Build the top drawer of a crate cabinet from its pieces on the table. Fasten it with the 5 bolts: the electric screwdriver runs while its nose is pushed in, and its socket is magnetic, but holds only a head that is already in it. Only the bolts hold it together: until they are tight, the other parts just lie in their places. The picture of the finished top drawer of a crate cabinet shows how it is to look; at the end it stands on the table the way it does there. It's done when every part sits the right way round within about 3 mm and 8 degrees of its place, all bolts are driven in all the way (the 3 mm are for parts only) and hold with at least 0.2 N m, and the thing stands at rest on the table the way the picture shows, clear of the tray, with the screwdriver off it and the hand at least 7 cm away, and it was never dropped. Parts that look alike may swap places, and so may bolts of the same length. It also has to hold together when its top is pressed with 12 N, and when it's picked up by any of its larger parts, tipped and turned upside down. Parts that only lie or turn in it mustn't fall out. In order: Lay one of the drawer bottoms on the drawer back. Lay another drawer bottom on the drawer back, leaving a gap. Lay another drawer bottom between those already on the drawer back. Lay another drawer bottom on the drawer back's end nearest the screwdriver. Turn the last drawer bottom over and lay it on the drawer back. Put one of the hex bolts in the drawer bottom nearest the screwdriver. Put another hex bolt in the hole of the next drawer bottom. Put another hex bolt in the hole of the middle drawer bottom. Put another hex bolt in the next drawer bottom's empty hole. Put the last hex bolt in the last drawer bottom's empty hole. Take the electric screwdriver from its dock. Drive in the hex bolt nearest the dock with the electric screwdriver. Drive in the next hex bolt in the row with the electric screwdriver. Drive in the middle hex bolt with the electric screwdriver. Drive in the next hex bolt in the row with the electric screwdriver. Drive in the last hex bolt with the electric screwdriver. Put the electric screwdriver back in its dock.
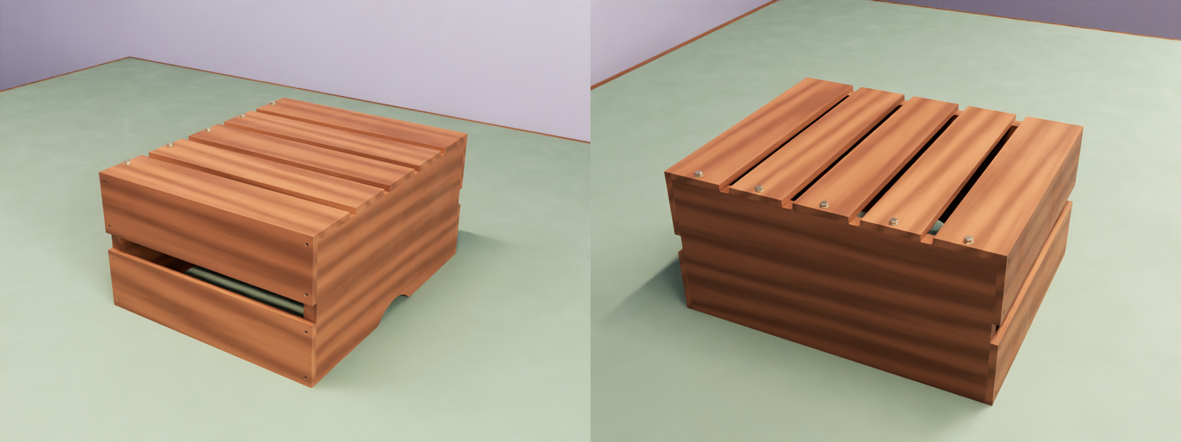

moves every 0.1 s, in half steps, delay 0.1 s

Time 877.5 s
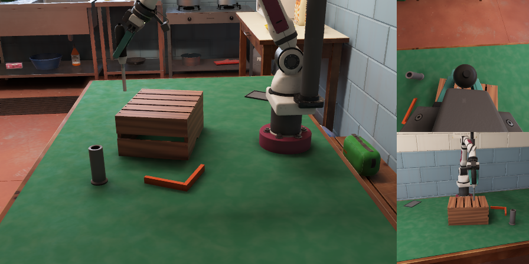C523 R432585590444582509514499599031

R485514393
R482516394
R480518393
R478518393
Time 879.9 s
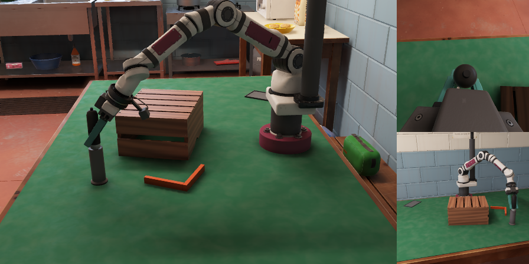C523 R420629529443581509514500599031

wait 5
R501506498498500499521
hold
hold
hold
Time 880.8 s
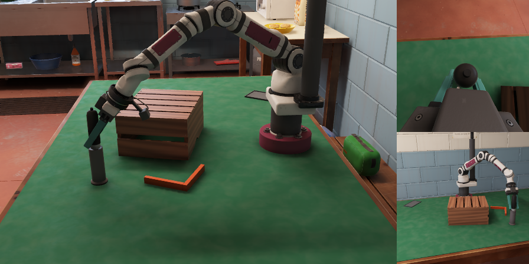C523 R421630529443582508514500599052

R503498499
R512492499
R529484497
R546474494
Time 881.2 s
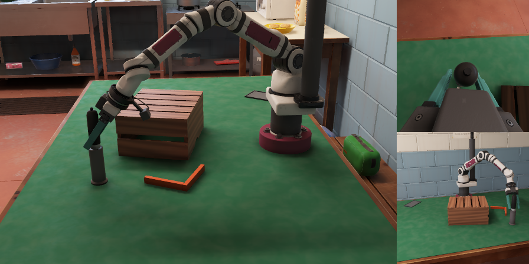C523 R422629529443582508514501599052

R559466494
R564462494501500498500
R559468494
R543476495
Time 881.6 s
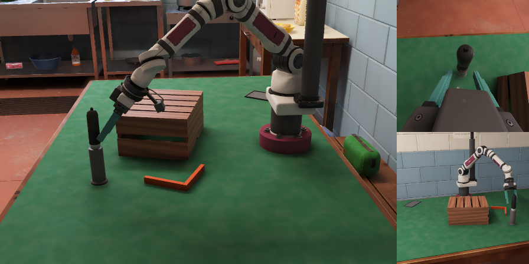C523 R434622528442581508514501599052

R524486497
R509494500
hold
hold
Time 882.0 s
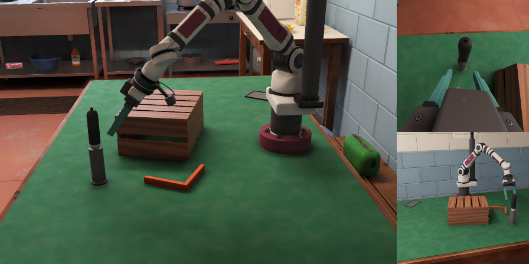C523 R438619527443582508514500599052

hold
hold
hold
hold
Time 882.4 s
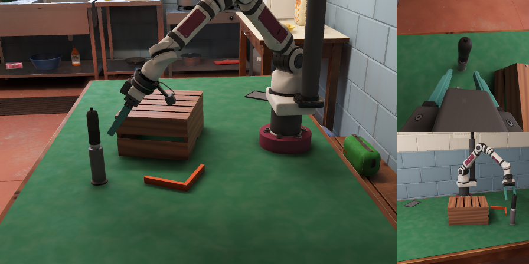C523 R438619527443582508514500599052

hold
hold
hold
hold
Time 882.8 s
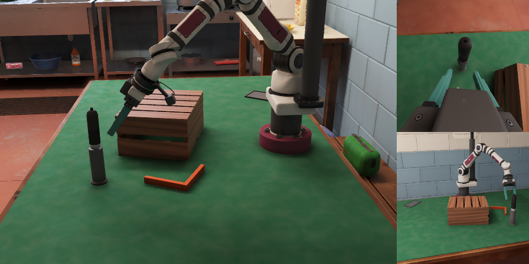C523 R438619527443582508514500599052

done
